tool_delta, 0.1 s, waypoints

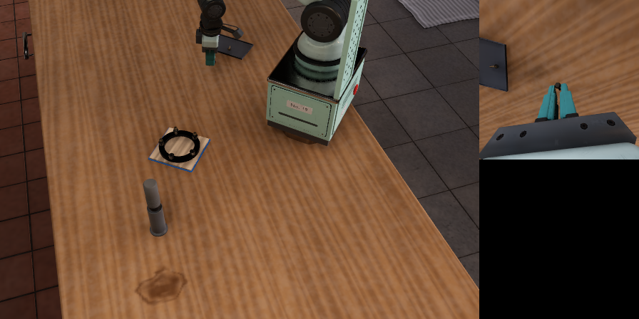R -92 1073 1385, -5 99 9, -3 9 -100, 11. Camera 1928, 0 75 66, 100 0 0

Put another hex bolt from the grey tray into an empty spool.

R495527498498507483490
